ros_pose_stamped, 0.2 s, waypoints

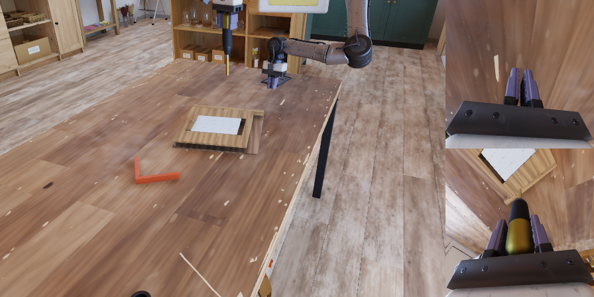R 431 -244 376, 1 1 -100, -52 -85 -1, 36. L 224 -66 78, 15 -7 -99, -38 -93 1, 7. Base. Camera 1742 -104 650, -85 -10 -51, -12 99 0
right_pose: {position: {x: 0.4315, y: -0.2443, z: 0.3759}, orientation: {x: -0.963, y: 0.271, z: -0.003, w: 0.004}}
right_gripper: {position: 0.0357}
left_pose: {position: {x: 0.2240, y: -0.0658, z: 0.0781}, orientation: {x: 0.978, y: -0.193, z: 0.081, w: 0.019}}
left_gripper: {position: 0.0072}
base: {forward: 0.0000, left: 0.0000, turn_left: 0.000}

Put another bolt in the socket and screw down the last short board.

right_pose: {position: {x: 0.4314, y: -0.2444, z: 0.3769}, orientation: {x: -0.963, y: 0.271, z: -0.004, w: 0.004}}
right_gripper: {position: 0.0003}
left_pose: {position: {x: 0.2240, y: -0.0657, z: 0.0782}, orientation: {x: 0.978, y: -0.192, z: 0.081, w: 0.019}}
left_gripper: {position: 0.0086}
base: {forward: -0.0102, left: 0.0032, turn_left: -0.012}
